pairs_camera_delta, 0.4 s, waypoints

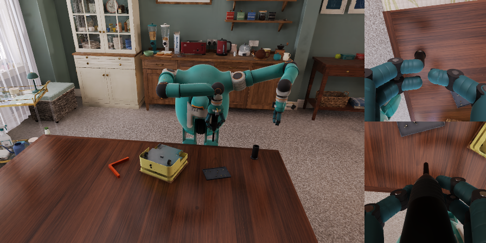R 188 26 1407, -1 86 51, -100 1 -3, 22, tips 0 -20 145, 12 21 147, -12 16 146. L 550 14 1407, -1 89 46, -27 44 -86, 6, tips 0 12 129, 12 -11 131, -12 -11 131. Base. Camera 922, 1 -89 -46

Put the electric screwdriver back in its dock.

R: position x=+0 y=-1 z=+0 rotation rx=-0.1 ry=+0.0 rz=+0.0 grip=-15 thumb thumb_x=+0 thumb_y=+30 thumb_z=-15 index index_x=+0 index_y=-29 index_z=-14 middle middle_x=+0 middle_y=-18 middle_z=-8 | L: position x=+0 y=+0 z=+0 grip=+1 thumb thumb_x=+0 thumb_y=-1 thumb_z=+1 index index_x=+0 index_y=+0 index_z=+0 middle middle_x=+0 middle_y=+0 middle_z=+0 | base forward=-38 left=+64 turn_left=+0.0
